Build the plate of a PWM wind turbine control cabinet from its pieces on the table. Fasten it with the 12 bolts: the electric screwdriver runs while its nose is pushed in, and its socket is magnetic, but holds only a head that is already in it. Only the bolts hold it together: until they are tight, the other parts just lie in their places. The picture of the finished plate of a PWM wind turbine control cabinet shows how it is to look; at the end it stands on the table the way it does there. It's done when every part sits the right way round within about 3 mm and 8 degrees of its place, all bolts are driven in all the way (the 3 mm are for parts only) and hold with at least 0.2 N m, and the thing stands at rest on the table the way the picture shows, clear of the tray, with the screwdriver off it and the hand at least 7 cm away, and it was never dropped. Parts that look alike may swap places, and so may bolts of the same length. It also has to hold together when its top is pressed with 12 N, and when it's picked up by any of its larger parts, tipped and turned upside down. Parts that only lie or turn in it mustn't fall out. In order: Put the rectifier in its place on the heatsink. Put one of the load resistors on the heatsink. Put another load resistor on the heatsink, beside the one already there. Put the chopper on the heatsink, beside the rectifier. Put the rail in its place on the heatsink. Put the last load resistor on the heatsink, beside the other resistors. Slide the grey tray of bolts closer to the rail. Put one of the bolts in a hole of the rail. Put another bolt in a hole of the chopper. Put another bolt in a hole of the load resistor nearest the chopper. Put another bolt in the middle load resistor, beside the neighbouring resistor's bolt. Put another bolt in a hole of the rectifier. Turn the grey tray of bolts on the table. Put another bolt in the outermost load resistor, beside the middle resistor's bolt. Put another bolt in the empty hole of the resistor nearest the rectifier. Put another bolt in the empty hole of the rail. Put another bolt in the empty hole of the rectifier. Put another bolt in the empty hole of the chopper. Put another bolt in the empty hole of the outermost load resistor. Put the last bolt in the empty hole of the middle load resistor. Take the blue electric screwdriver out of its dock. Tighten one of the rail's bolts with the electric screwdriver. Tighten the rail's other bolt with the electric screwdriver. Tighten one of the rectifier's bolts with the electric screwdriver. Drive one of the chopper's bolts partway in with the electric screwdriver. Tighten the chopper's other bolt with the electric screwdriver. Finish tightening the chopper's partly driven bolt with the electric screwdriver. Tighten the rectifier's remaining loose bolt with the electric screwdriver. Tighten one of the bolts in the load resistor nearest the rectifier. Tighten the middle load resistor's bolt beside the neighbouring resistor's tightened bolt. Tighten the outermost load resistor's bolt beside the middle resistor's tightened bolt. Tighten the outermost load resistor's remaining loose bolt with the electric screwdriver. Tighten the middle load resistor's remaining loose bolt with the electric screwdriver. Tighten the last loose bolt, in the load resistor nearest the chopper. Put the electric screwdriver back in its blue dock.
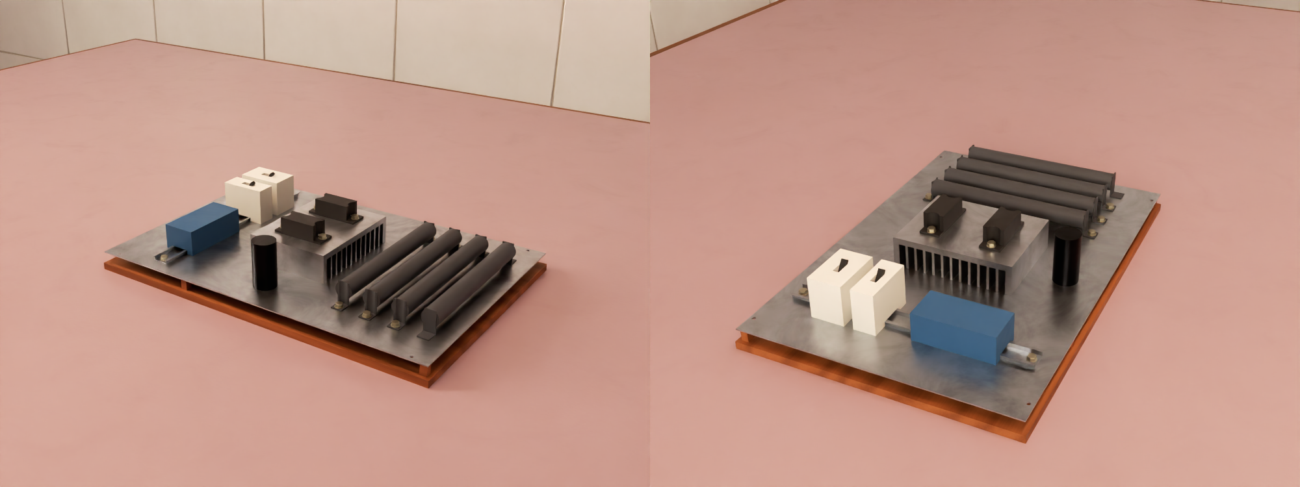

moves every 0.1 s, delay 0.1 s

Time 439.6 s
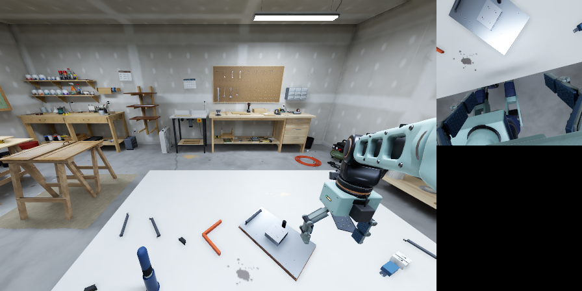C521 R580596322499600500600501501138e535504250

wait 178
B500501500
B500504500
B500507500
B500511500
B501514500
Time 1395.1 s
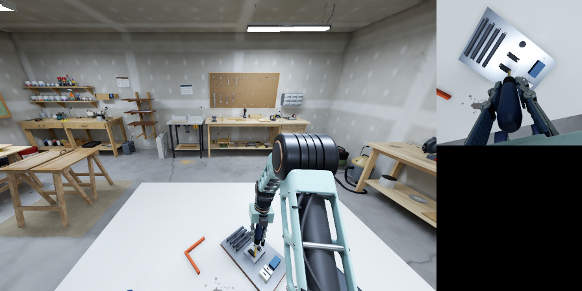C521 R546660371499600500600501501029e539526313

hold
hold
hold
hold
hold
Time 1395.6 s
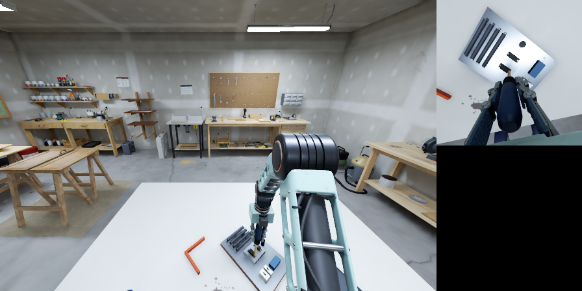C521 R546660371499600500600501501029e539526313

Re503502502
hold
hold
R500504499
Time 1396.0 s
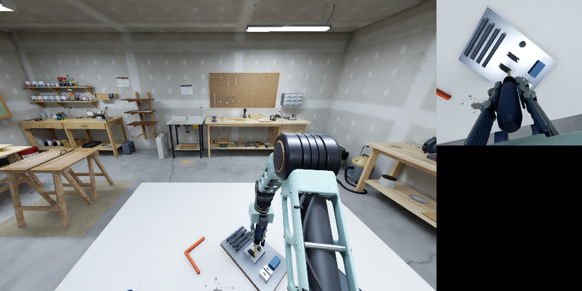C521 R546660371499600500600501501029e539526313

R500498499
R501492500
R503493500
R505495501
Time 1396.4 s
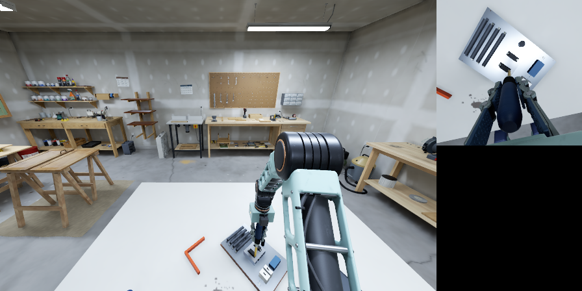C521 R546659370499600500600501501029e539525311

R506497500
R505498500
R503499500
hold
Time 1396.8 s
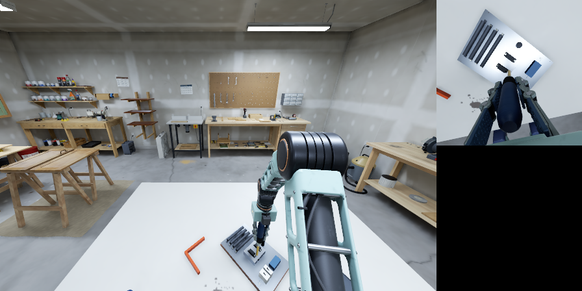C521 R548658370499600500600501501029e540525311

hold
hold
hold
hold
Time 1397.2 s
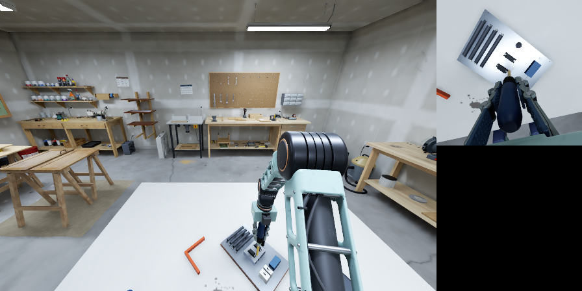C521 R548658370499600500600501501029e540525311

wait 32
R499499500
R496500499
R494501499
R495501500
R497501501
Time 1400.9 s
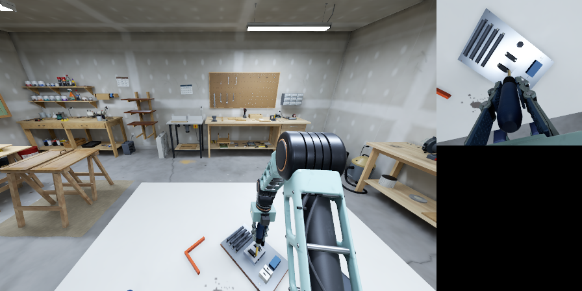C521 R547658370499600500600501501029e540525311

hold
hold
R499499500
hold
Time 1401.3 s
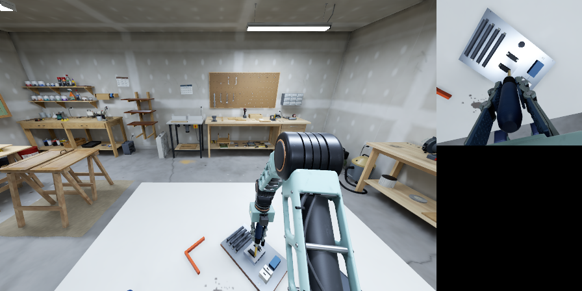C521 R546659370499600500600501501029e539525312

hold
hold
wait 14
R501499500
hold
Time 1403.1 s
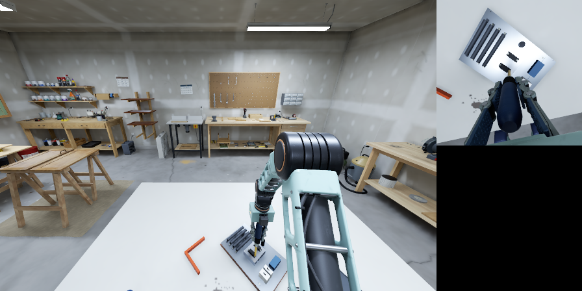C521 R546659370499600500600501501029e539525312

hold
hold
hold
hold
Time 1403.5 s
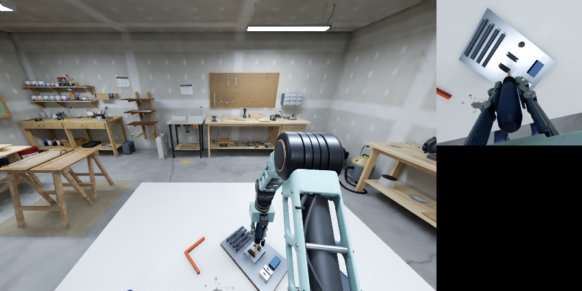C521 R546659370499600500600501501029e539525312

hold
hold
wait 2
R500500500
R500501500
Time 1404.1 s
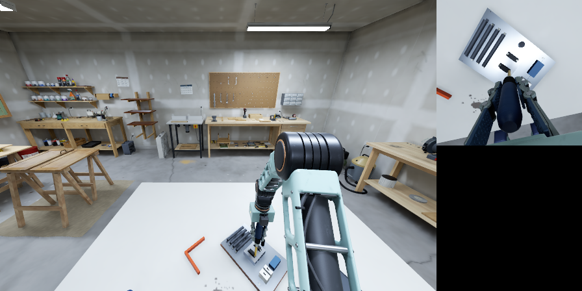C521 R546659370499600500600501501029e539525312

hold
R500500500
R500501500
hold
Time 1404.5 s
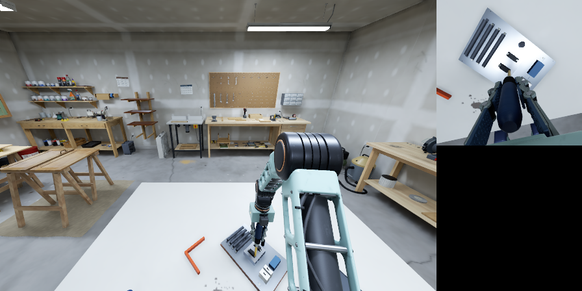C521 R546659371499600500600501501029e539525312

hold
hold
hold
R499500499
hold
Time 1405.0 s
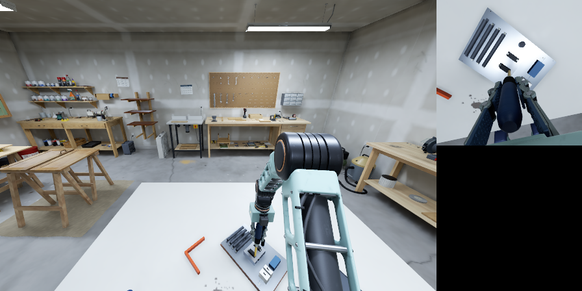C521 R546659371499600500600501501029e539525312

hold
hold
hold
hold
hold
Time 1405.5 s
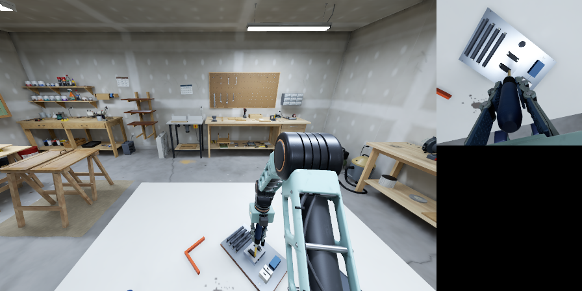C521 R546659370499600500600501501029e539525312

hold
hold
hold
hold
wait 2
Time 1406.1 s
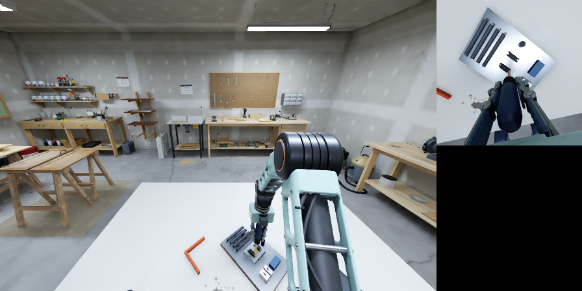C521 R546659370499600500600501501029e539525312

hold
hold
hold
hold
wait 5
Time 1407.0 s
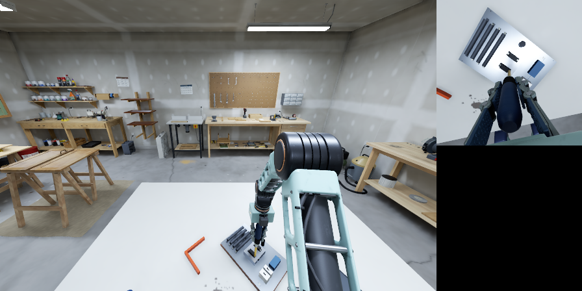C521 R546659370499600500600501501029e539525312

hold
hold
R500501500
R500503500
R500505500
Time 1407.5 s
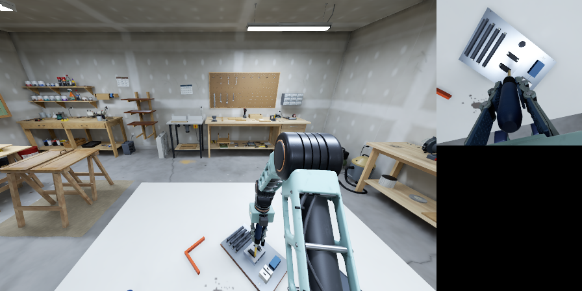C521 R546659370499600500600501501029e539525312

hold
R500504500
hold
hold
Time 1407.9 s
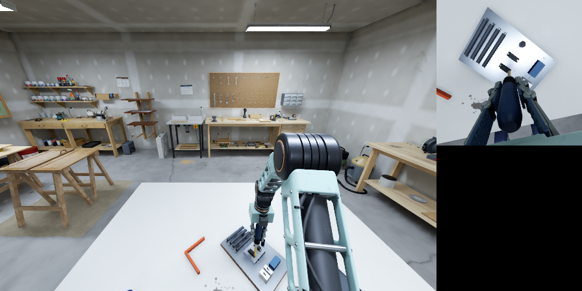C521 R546660371499600500600501501029e539526313

R500504500
R500505500
hold
hold
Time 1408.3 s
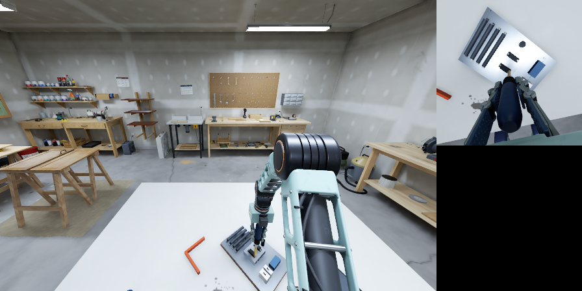C521 R546660371499600500600501501029e539526313

hold
hold
R500505500
hold
hold
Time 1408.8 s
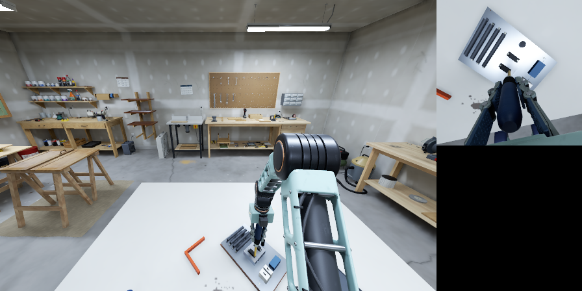C521 R546660371499600500600501501029e539526313

hold
hold
hold
hold
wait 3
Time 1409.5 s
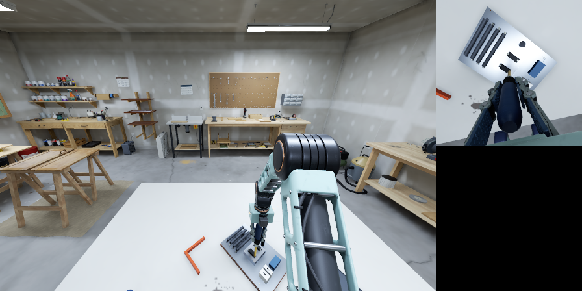C521 R546660371499600500600501501029e539526313

hold
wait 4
R500505499
hold
hold
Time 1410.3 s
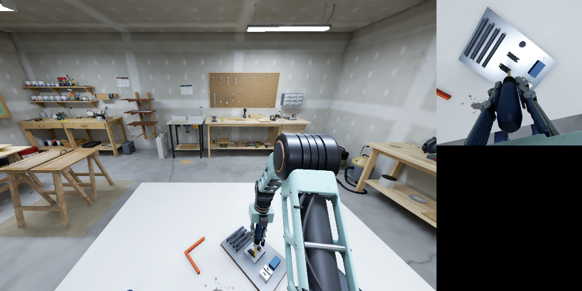C521 R546660371499600500600501501029e539526313

R500505500
hold
hold
hold
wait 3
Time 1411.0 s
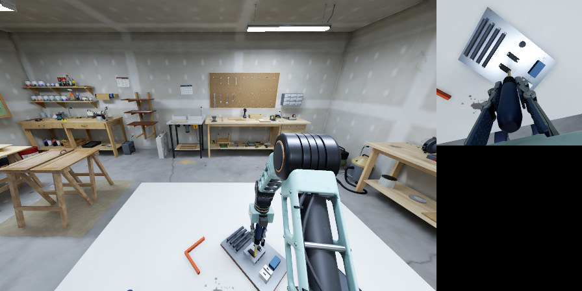C521 R546660371499600500600501501029e539526313

hold
hold
hold
hold
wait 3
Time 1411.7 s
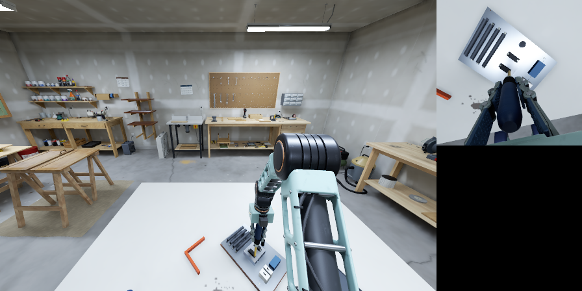C521 R546660371499600500600501501029e539526313

hold
hold
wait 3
R500498500
R501492499
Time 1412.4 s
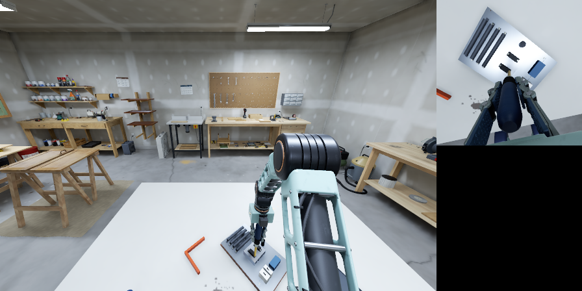C521 R546660371499600500600501501029e539526313

R502493499
R504495500
R506497500
R506499500
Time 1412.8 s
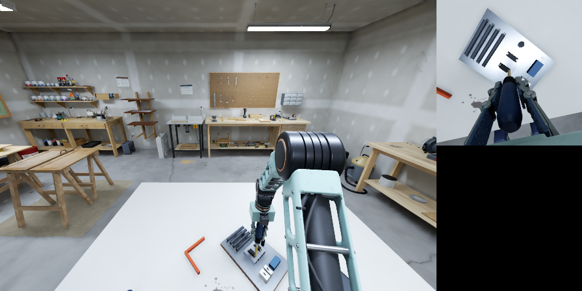C521 R547658370499600500600501501029e540525311

R503499500
hold
hold
hold
